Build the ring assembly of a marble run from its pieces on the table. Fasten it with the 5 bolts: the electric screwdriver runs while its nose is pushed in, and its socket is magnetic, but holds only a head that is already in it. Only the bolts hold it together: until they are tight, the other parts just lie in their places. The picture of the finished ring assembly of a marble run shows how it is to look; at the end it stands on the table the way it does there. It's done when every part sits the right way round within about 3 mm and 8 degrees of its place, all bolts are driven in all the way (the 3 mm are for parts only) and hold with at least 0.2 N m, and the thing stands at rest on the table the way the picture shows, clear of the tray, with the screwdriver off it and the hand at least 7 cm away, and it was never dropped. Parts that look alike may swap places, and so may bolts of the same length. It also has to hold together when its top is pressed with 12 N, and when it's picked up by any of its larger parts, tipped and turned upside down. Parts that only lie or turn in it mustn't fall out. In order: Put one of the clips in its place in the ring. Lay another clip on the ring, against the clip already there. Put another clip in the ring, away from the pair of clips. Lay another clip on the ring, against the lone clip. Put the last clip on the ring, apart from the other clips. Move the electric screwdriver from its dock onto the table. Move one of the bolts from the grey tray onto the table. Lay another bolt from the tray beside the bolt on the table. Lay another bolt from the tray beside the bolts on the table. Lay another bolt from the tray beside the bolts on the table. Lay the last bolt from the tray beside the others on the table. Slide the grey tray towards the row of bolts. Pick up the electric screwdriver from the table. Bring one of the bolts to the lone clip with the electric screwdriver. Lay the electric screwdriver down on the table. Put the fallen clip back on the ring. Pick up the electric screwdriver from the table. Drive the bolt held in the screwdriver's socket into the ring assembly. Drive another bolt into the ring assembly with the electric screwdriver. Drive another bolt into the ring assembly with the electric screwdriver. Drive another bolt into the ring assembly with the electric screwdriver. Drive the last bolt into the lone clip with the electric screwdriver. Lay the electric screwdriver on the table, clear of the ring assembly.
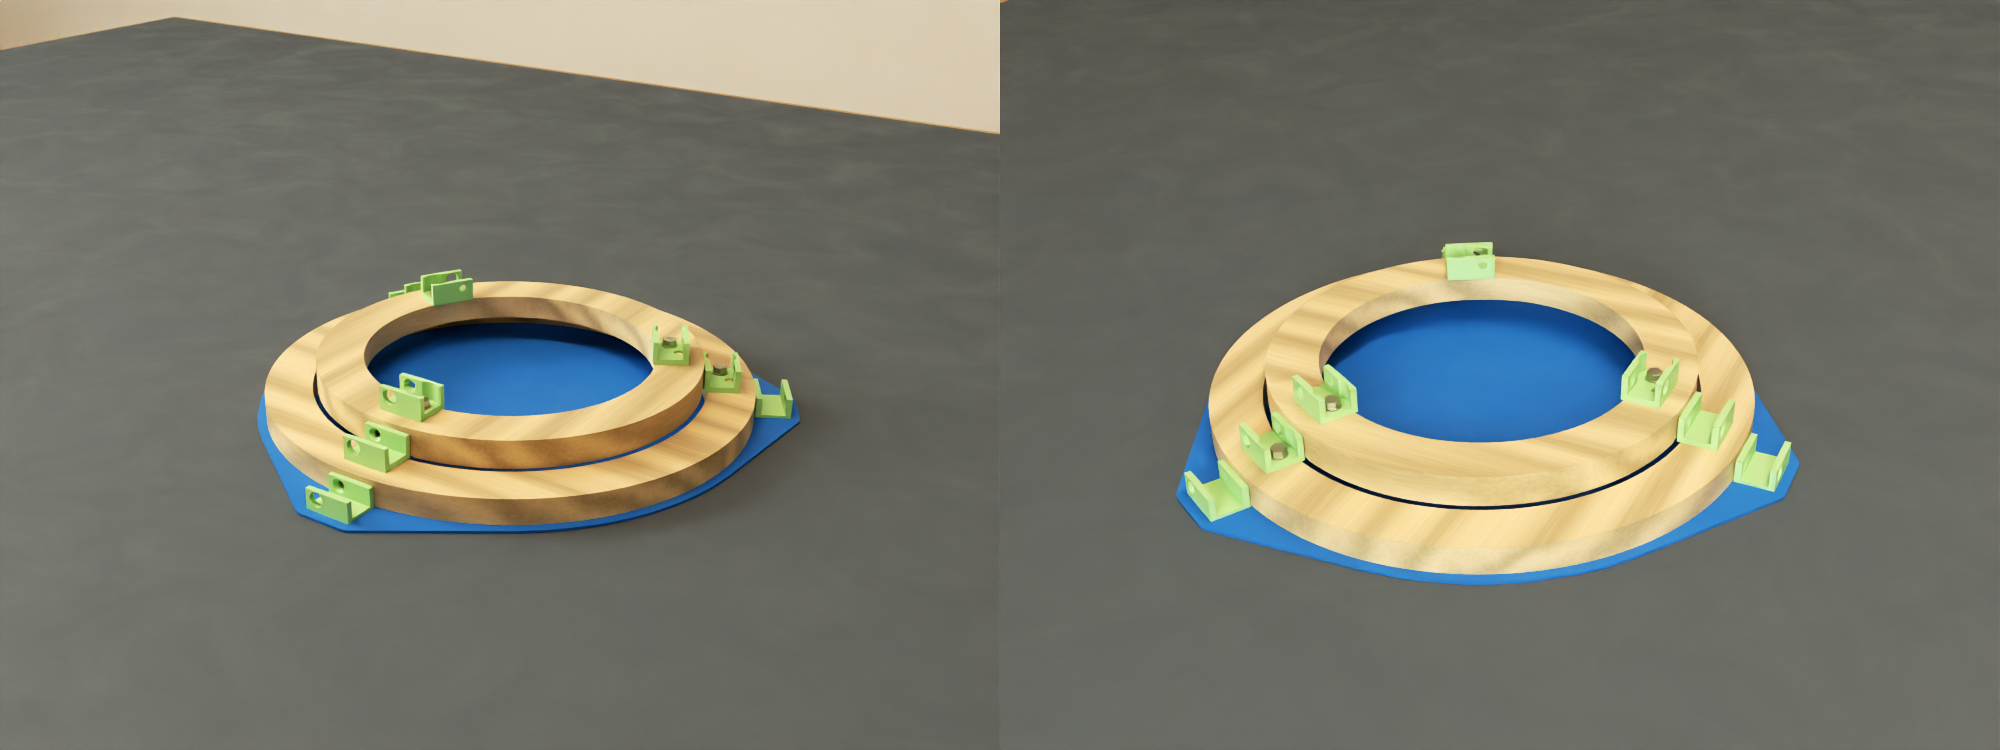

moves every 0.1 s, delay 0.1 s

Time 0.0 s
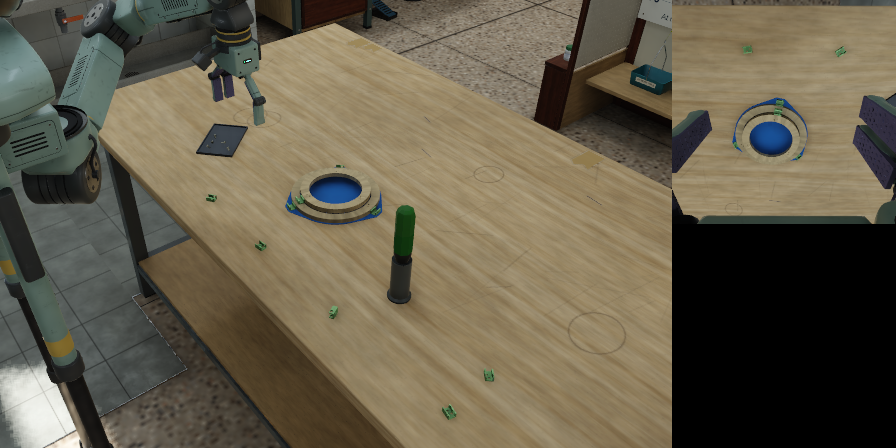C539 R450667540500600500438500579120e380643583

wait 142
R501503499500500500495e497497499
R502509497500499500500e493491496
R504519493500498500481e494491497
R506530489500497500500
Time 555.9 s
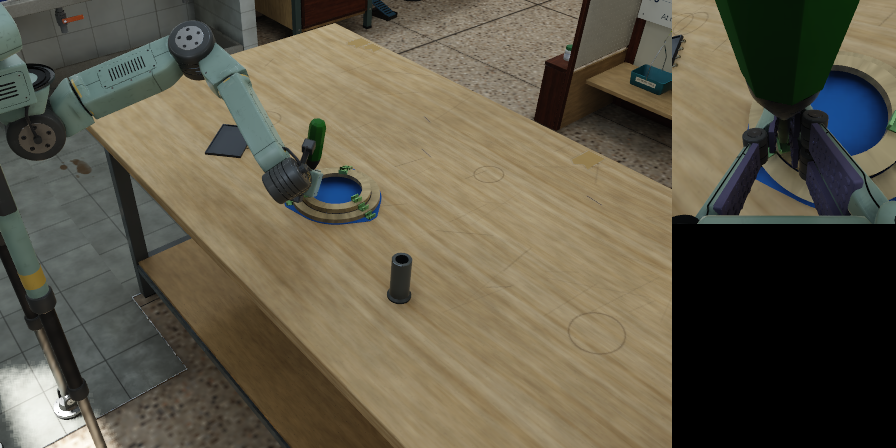C539 R483720558515555583594517471009e424651575

hold
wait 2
R499500502501500501514
R499500502501500500505
hold
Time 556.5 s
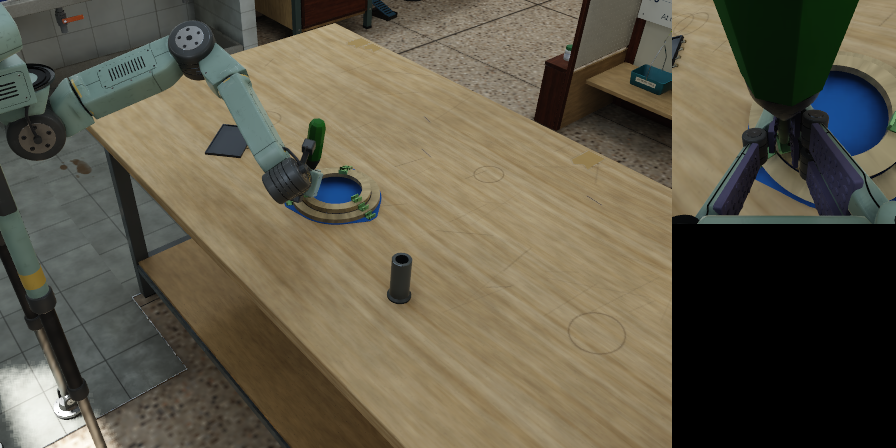C539 R482720559515554583594518472016e424651575

hold
R501500500500500501510
hold
hold
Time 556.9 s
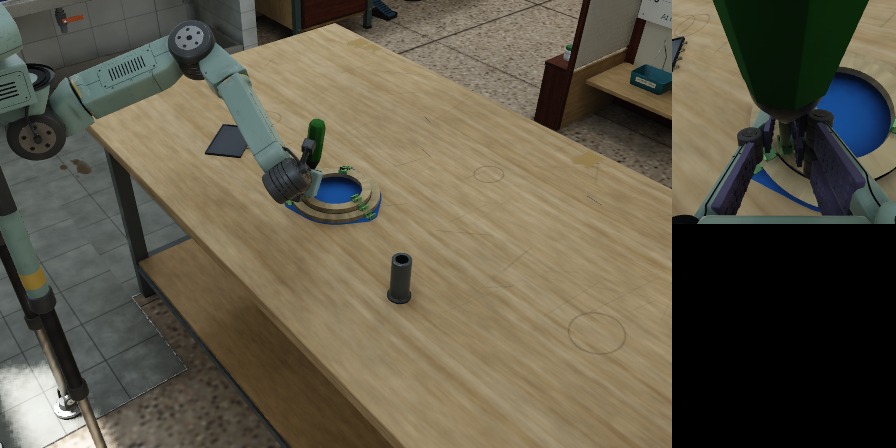C539 R483720559514554583594518472024e424651575

hold
hold
hold
hold
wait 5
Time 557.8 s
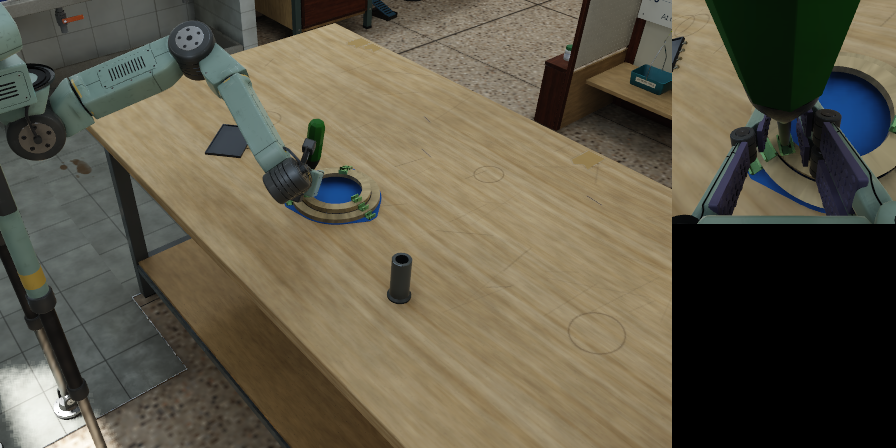C539 R483720559515554583594518472024e424651575

hold
hold
hold
hold
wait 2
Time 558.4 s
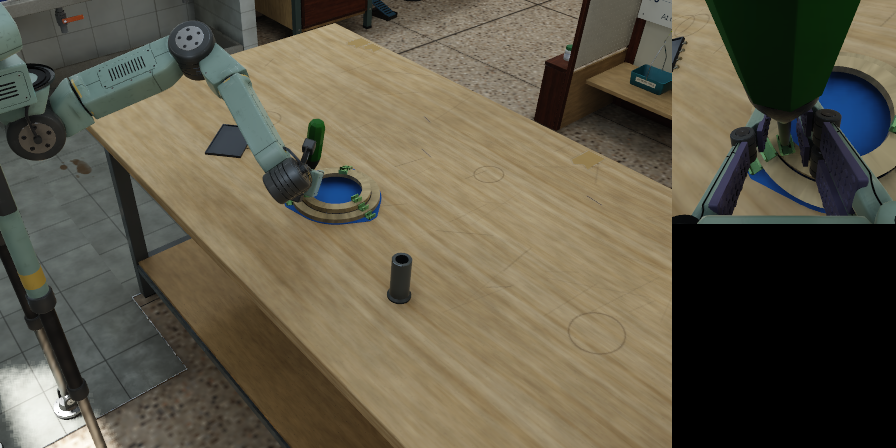C539 R483720559515554583594518472024e424651575

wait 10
R500501499501501499506
R499501498502502499500
R500501497503504499528
R500500498503505499500
R500500498503508500500
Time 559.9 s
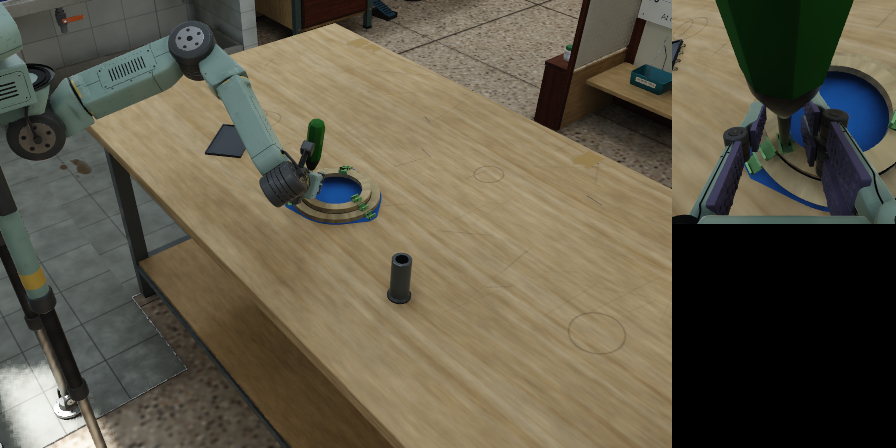C539 R483720558518551584593518469041e424651574

R499499499503510500500
R499498499503512500500
R500496498504514499500
R500493497504515499500
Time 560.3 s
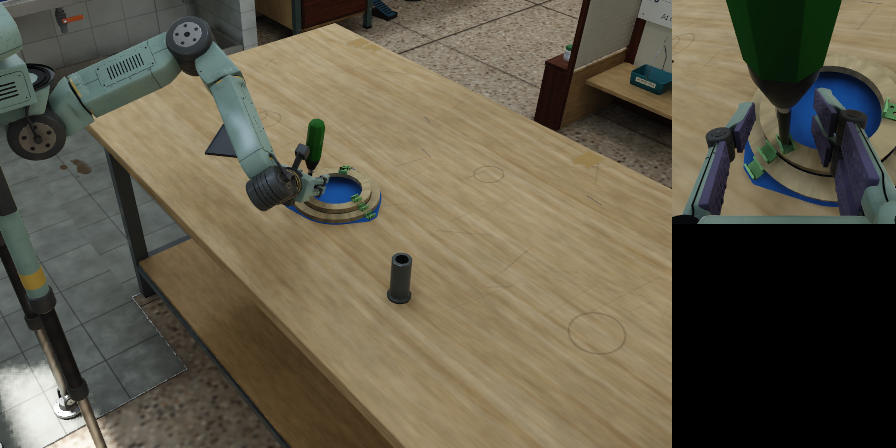C539 R482720558531548582588519456052e422648576

R500489496504517498500
R500486496505519498500
R499486496505520497500e486491520
R499484496504521497500e484500531
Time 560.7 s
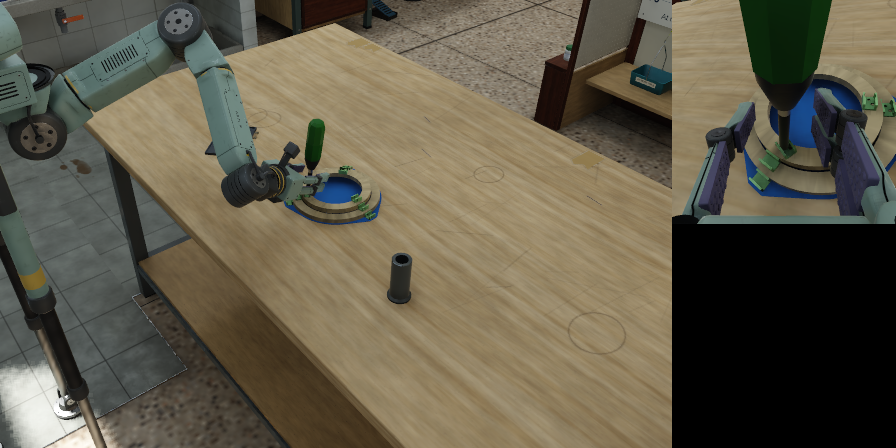C539 R482715556552541575574521436052e417641580

R500484497503522496500e482505537
R501482497503522495500e478501536
R502484498503522495500e474501536
R503486500502522495500e471506539
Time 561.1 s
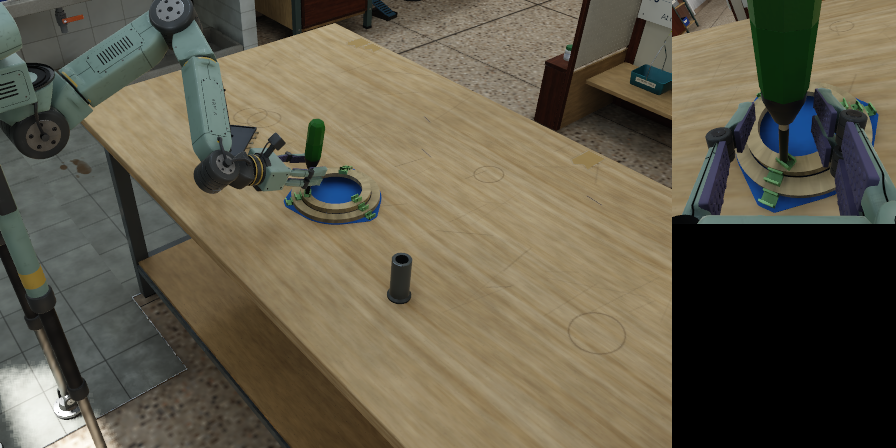C539 R482708554575535557553520418052e409642595

R503486500502522494500e467513544
R502485499501521495500e465516543
R501486499499518498500e464514537
R501486500498514500500e468510530
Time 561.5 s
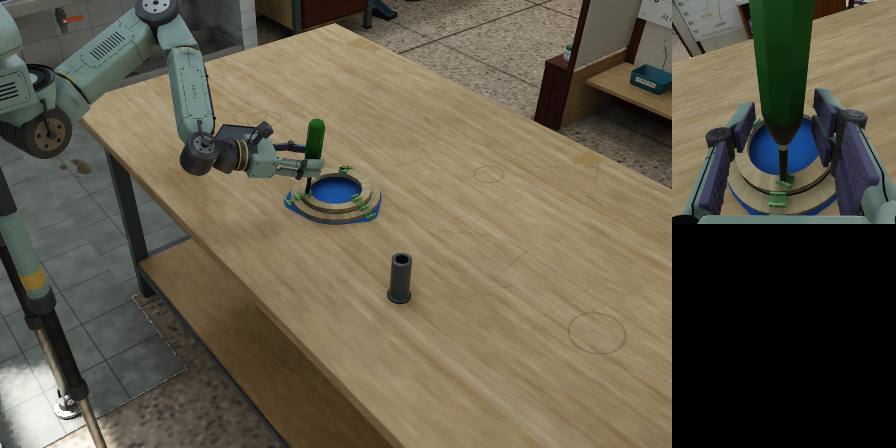C539 R483702554590528532528519406052e395647611

R501488499e481509517
R502490498
R501492498e498502502
R501492499
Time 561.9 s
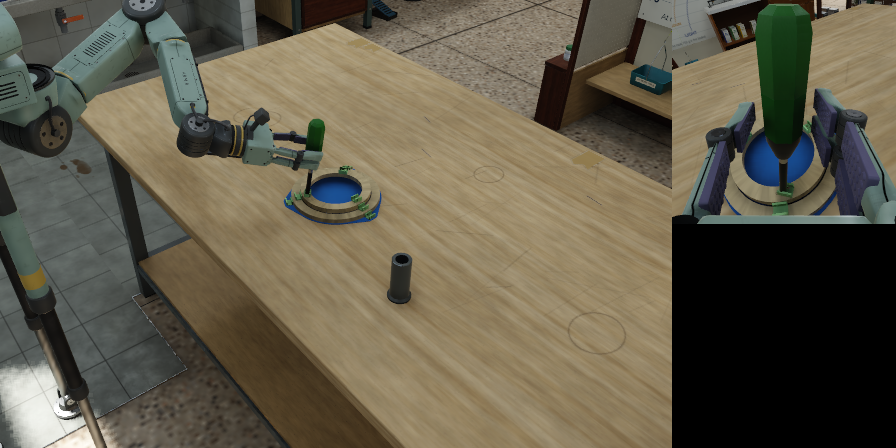C539 R484697553593529523519518403052e390649615

R500495500
R501497499
R500498499
R500498499
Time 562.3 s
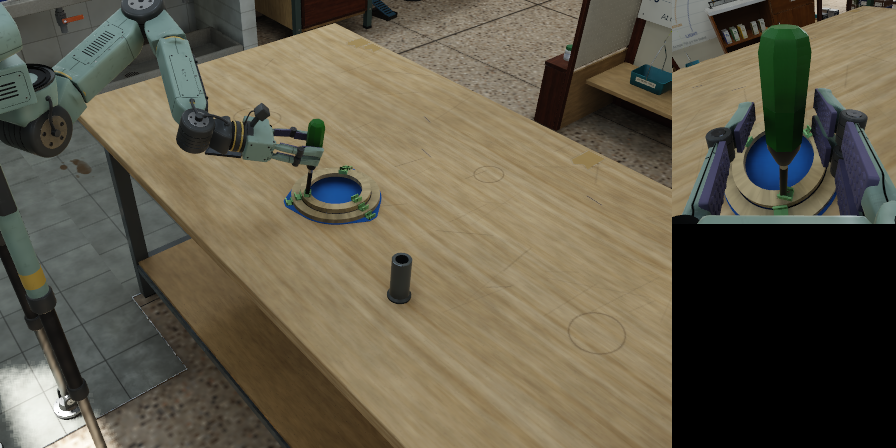C539 R484695553593529524519517403052e390649615

hold
hold
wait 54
R500500500500500500490
R500500501
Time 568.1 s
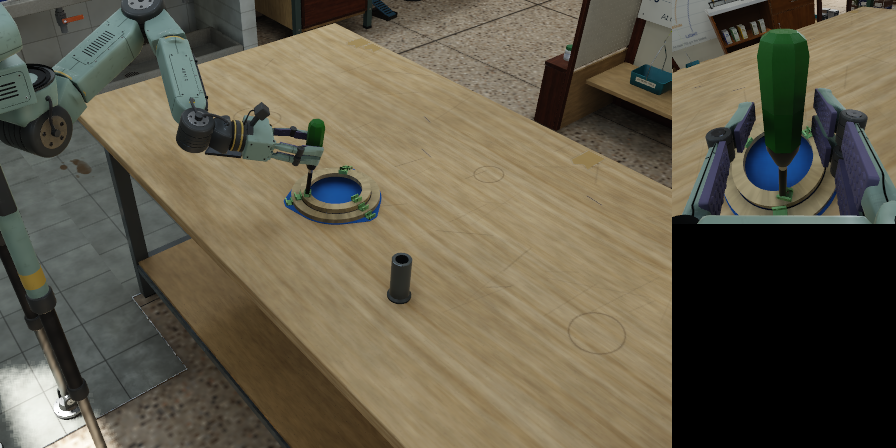C539 R484695553593529524519517403052e390649615

hold
hold
R500500500500500500478
hold
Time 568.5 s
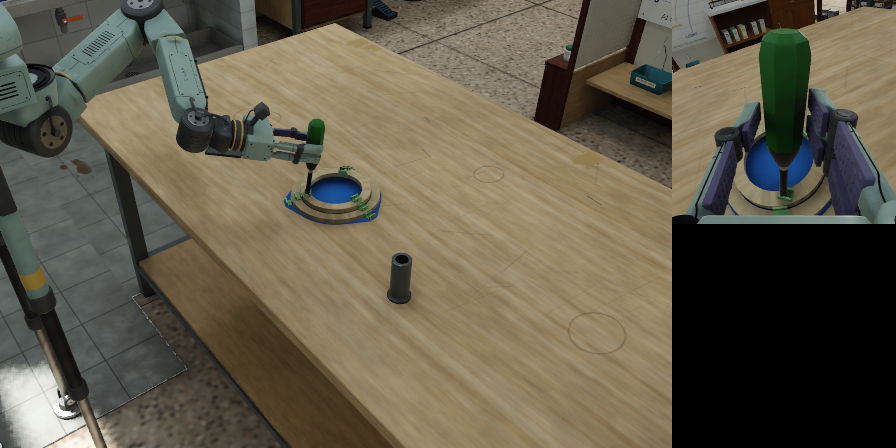C539 R484695553593529524519517403041e390649616

hold
hold
hold
hold
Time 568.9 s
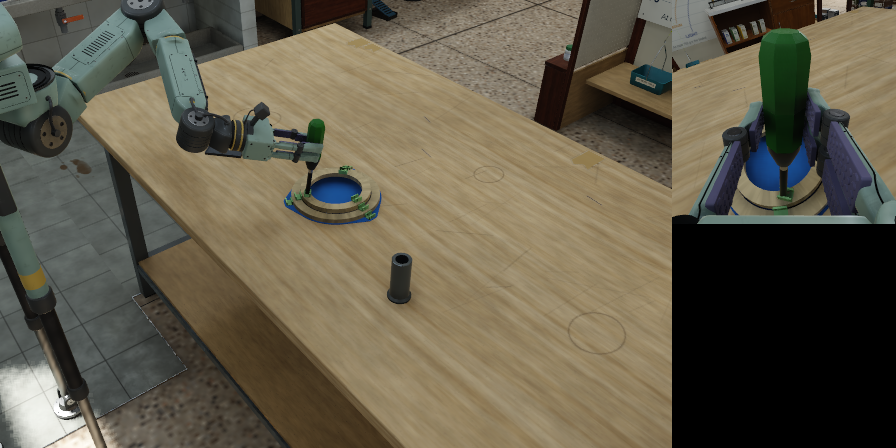C539 R484695553593529524519517403033e390649616

hold
hold
hold
hold
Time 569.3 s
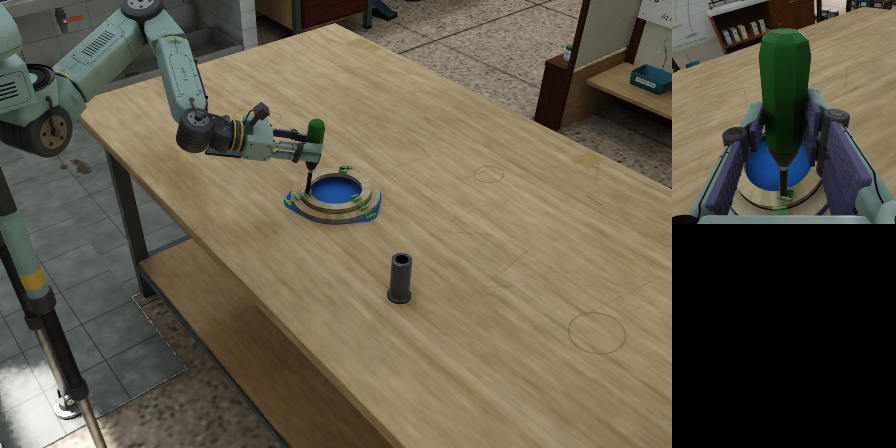C539 R484695553593529524519517403033e390649616

hold
hold
hold
hold
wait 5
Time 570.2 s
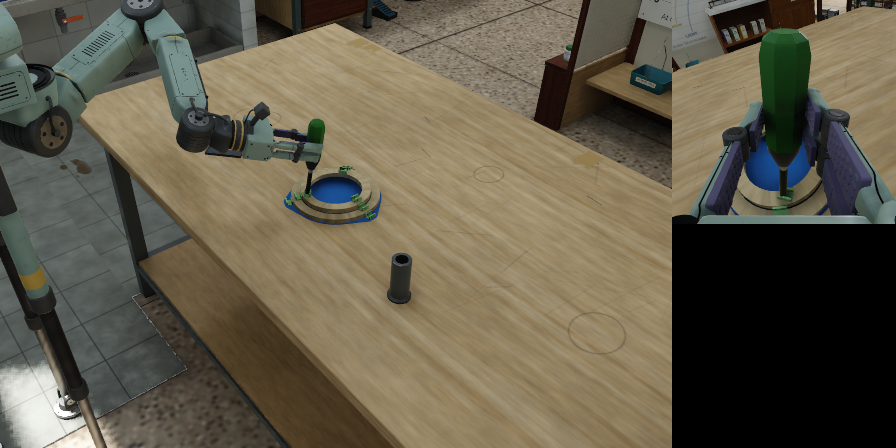C539 R484695553593529524519517403033e390649616

hold
hold
hold
hold
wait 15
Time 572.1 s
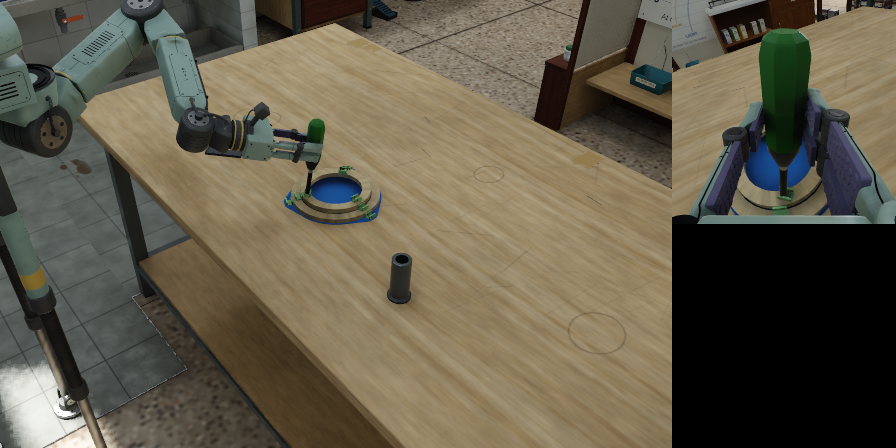C539 R484695553593529524519517403033e390649616

hold
hold
hold
hold
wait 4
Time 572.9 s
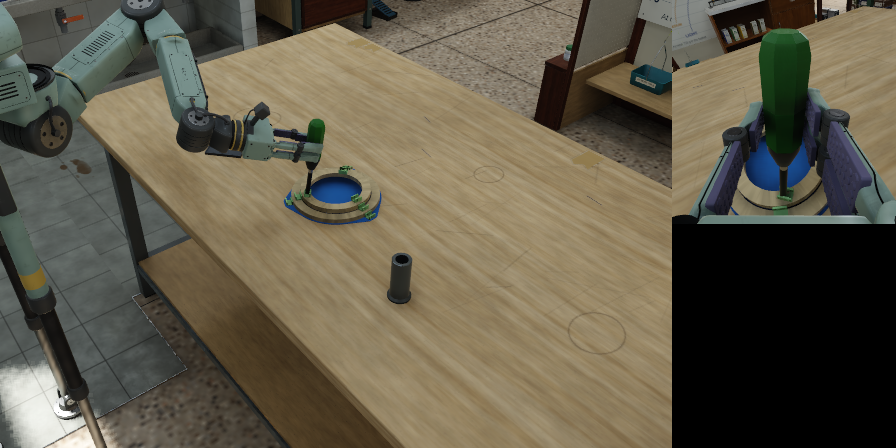C539 R484695553593529524519517403033e390649616

hold
hold
hold
hold
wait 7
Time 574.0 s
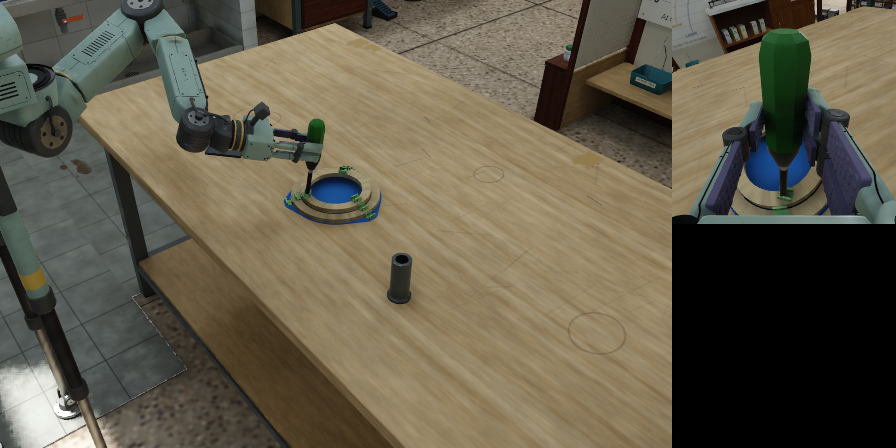C539 R484695553593529524519517403033e390649616

hold
hold
hold
hold
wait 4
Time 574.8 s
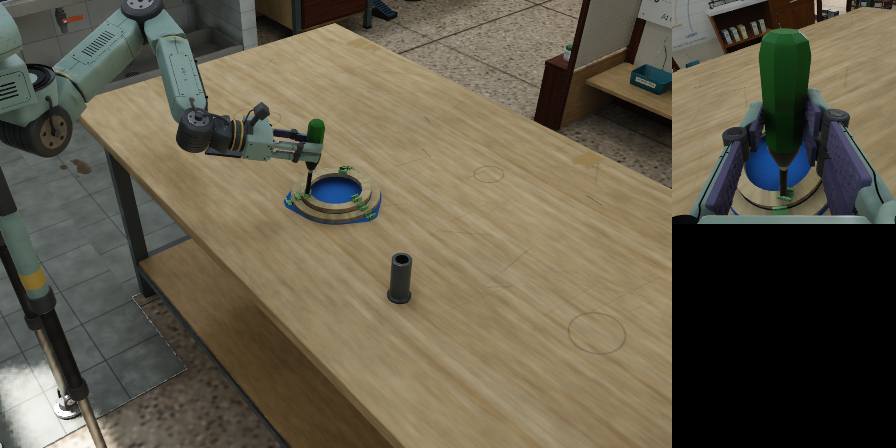C539 R484695553593529524519517403033e390649616

hold
hold
hold
hold
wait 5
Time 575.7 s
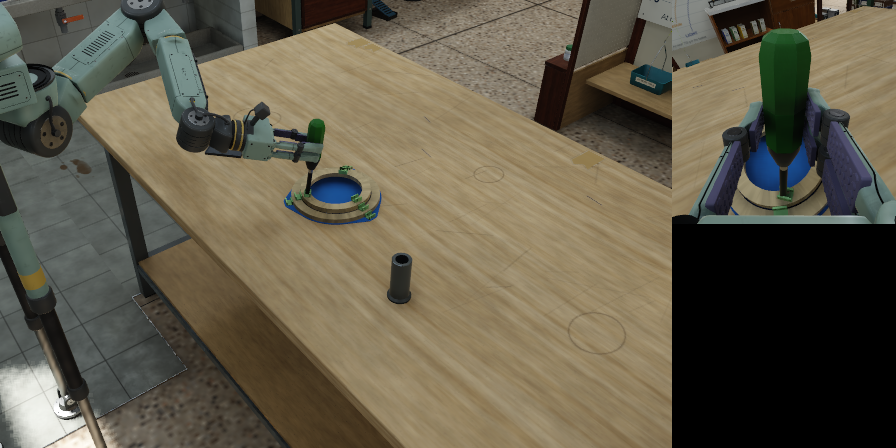C539 R484695553593529524519517403033e390649616

hold
hold
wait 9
R501500501500500501500
R502500502
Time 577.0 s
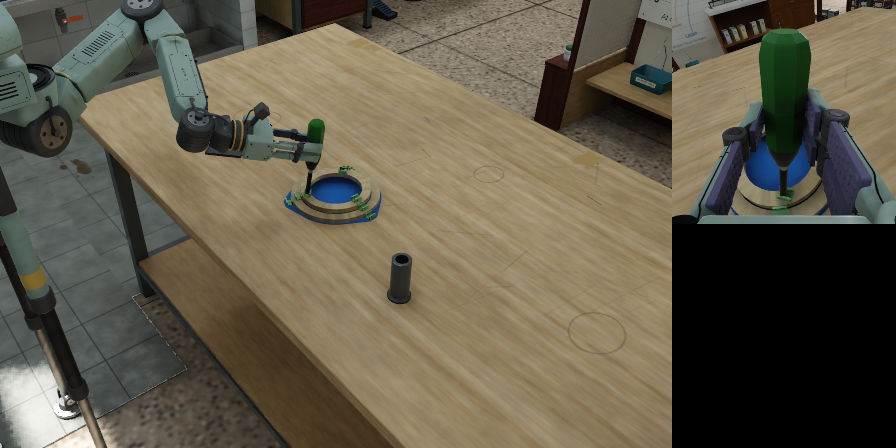C539 R484695553593529524519517403033e390648616

R502500502499500502500
R502500503
R502500503499500502500
R503500503498499502500
